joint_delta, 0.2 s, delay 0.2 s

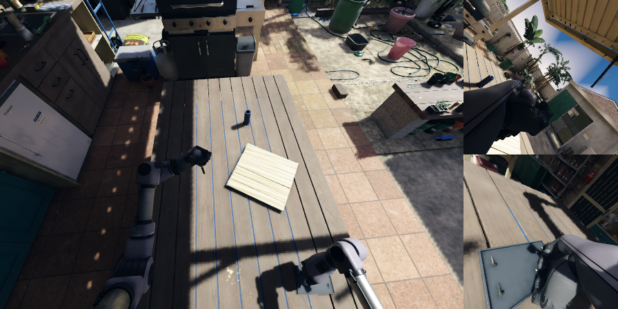R joints -30 32 114 61 -97 -114, 151 -330 773, 0 1 -100, -59 81 1, 5, tips 16 32 108, 22 61 109, 5 43 74, -11 40 66, -27 38 59. L joints 16 10 91 102 -72 16, 516 70 1070, -34 -93 10, -94 34 -7, 0, tips 35 -62 103, 21 -36 70, 5 -35 69, -11 -31 64, -26 -32 57. Torso joints 601. Base. Head 0 60. Camera 227 0 1617, 50 0 -87, 0 -100 0

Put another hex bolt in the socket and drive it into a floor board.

R498495499498506505499t499500500i500500500m500500500r500500500l500500500 L500500502497500501500t499498500i499492486m502492489r501488491l500491491
